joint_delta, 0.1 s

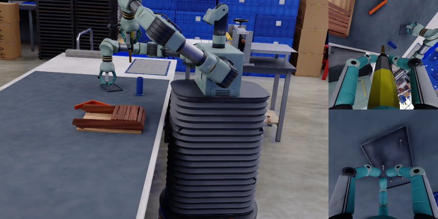R joints 83 50 -78 63 -135 115 5, 579 -447 21, 0 0 -100, -86 50 0, 15, tips 0 -16 133, 14 8 133, -13 8 133. L joints 123 21 -86 83 -78 97 -1, 454 -30 354, -4 -49 -87, 77 -57 29, 27, tips 0 21 145, 18 -12 145, -18 -11 146. Torso joints 203. Base. Camera 482 1782 652, -11 -94 -33, -99 10 5

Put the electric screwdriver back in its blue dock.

R476497510496501480529501i500500500m500500499 L501500500499500502499485t500473485i467522474m533520475 B500500500
